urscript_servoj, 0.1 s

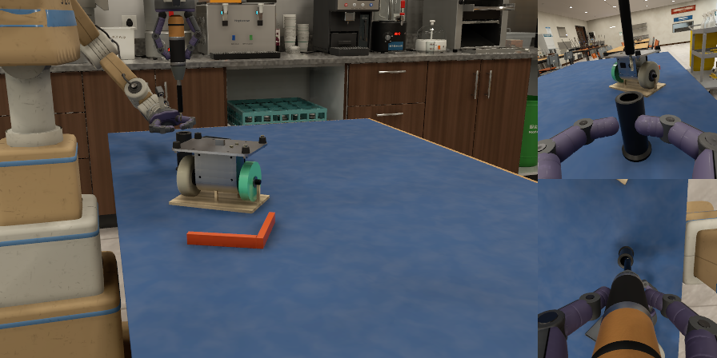R joints 120 1 -106 99 -70 26 16, 346 -58 1049, 1 1 -100, -99 12 -1, 29, tips 0 -23 146, 0 23 146. L joints 32 30 -82 75 -2 37 119, 347 8 855, 17 -98 -8, -98 -16 -10, 14, tips 0 15 130, 0 -15 130. Torso joints 548. Base. Camera 157 -1473 1139, 27 92 -27, 96 -28 0
servoj([2.0935, 0.0152, -1.8490, 1.7273, -1.2133, 0.4456, 0.2790]) # right
rq_move(196) # right
set_thumb([0.000, -0.023, 0.146]) # right
set_index([0.000, 0.023, 0.146]) # right
servoj([0.5640, 0.5321, -1.4307, 1.3055, -0.0320, 0.6397, 2.0717]) # left
rq_move(227) # left
set_thumb([0.000, 0.015, 0.130]) # left
set_index([0.000, -0.015, 0.130]) # left
set_torso([0.548])
set_base([0.000, 0.000, 0.0000])

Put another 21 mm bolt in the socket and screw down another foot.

servoj([2.1159, 0.1442, -1.8482, 1.8651, -1.2200, 0.4343, 0.2813]) # right
rq_move(226) # right
set_thumb([0.000, 0.001, 0.136]) # right
set_index([0.000, -0.011, 0.129]) # right
servoj([0.6842, 0.6752, -1.5537, 1.5077, -0.0351, 0.4478, 1.9227]) # left
rq_move(228) # left
set_index([0.000, -0.016, 0.130]) # left
